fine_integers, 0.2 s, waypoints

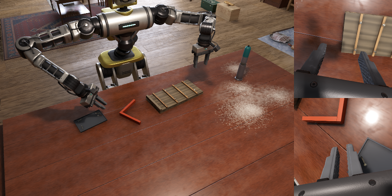R 336 -252 68, 13 59 -80, 76 -58 -30, 15. L 359 319 175, 0 0 -100, 0 -100 0, 60. Base. Camera 1241 -427 880, -69 32 -65, 43 90 -1
33559,-25167,6772,-23575,-10359,-5065,1505,35910,31947,17515,-31391,-9,16,6013,0,0,0

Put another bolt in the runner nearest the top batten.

33512,-28998,4201,-22623,-13705,-6185,1505,35909,31942,17520,-31386,-7,13,6013,8,2,5
